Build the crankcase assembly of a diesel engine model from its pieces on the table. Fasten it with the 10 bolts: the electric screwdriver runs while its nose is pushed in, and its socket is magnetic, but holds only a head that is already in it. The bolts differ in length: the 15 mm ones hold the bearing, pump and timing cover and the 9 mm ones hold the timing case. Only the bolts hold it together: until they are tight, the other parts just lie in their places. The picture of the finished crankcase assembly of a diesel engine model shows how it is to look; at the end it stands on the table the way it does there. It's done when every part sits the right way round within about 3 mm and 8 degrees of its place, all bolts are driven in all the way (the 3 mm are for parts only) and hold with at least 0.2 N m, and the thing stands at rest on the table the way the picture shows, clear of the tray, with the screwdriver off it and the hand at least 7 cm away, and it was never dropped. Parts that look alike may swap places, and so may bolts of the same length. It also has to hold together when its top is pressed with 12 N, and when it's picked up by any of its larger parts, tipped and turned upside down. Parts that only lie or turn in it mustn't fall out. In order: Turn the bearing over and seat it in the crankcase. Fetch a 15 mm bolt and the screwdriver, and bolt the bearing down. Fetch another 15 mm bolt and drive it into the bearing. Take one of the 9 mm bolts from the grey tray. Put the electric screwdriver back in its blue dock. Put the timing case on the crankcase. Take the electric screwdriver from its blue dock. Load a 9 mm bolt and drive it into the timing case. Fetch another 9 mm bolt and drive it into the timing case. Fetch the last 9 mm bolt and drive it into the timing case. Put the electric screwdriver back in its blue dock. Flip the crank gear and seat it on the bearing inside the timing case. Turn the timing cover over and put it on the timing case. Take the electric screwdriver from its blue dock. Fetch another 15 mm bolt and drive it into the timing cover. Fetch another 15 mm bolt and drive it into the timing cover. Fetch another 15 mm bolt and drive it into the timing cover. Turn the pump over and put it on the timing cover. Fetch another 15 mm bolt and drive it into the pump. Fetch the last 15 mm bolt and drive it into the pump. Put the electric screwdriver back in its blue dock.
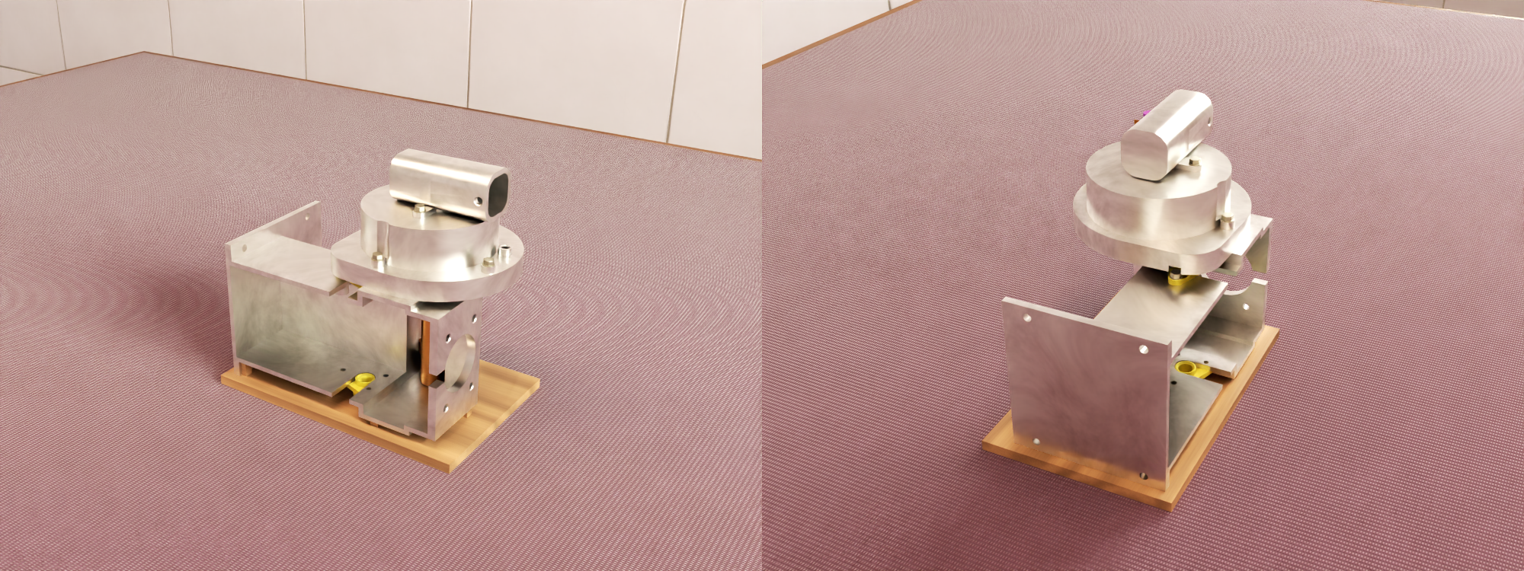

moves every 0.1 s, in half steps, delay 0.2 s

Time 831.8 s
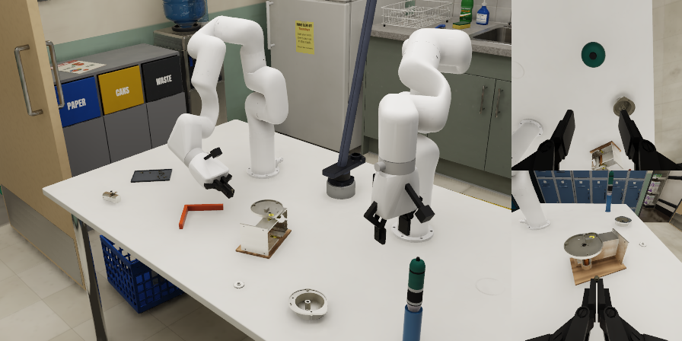C525 R469711664564538433428499431002e478602746 L572671526500600500428500431060e602600628

L529502457500454500500e460514472
L517510477499476498500
L502512493
L500506497500498500500
hold
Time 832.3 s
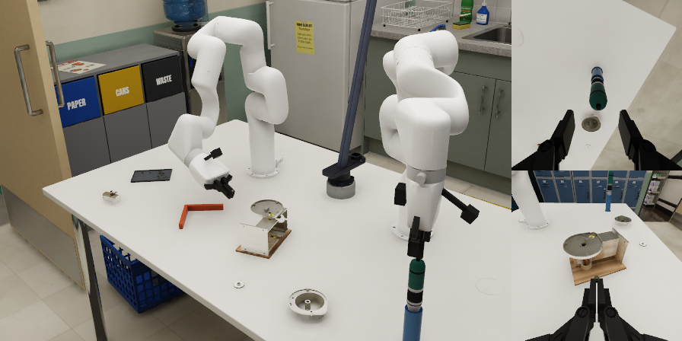C525 R469711664564538433428499431002e478602746 L578672516500600500457500410060e594603621

hold
hold
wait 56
L500504500
L500510500
L500526500
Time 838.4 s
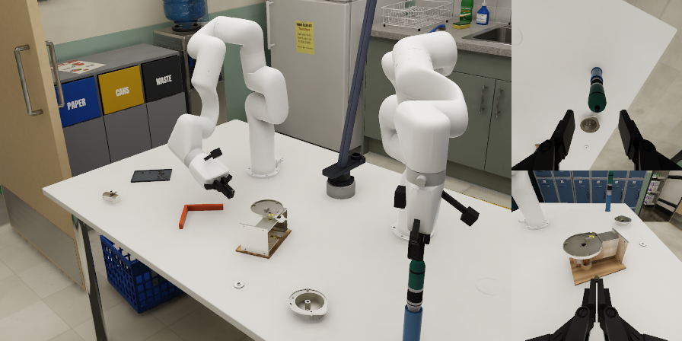C525 R469711664564538433428499431002e478602746 L578672516500600500457500410060e593603621

L500540500
L501552502
L501552502500500500500
L502550499
L499544498
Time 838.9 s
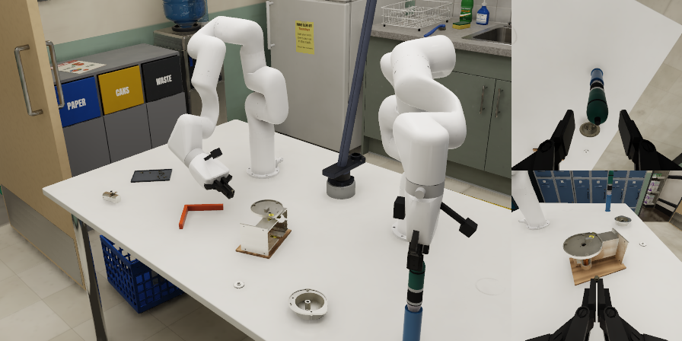C525 R469711664564538433428499431002e478602746 L578681516500600500457500410060e592603620

L499534498500500500500
L500524500
L500512500
L500506500
hold
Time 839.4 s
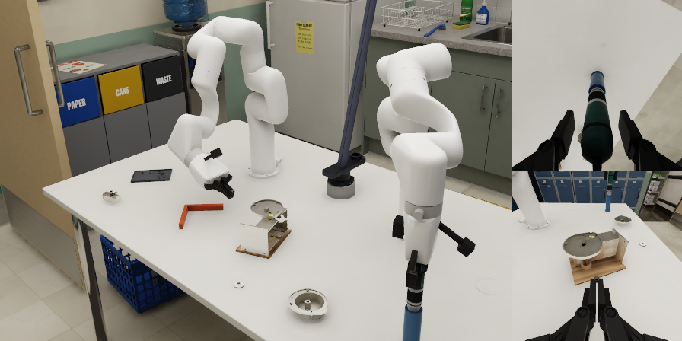C525 R469711664564538433428499431002e478602746 L578690516500600501457501410060e590605619

hold
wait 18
L500500500500500500460
L500500500500500500460
L500500500500500500460
L500500500500500500460
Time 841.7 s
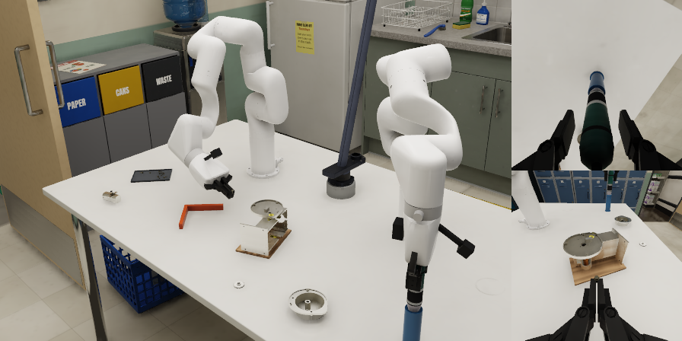C525 R469711664564538433428499431002e478602746 L578691516500600501457501410060e590605619

L500500500500500500460
L500500500500500500461
hold
hold
hold
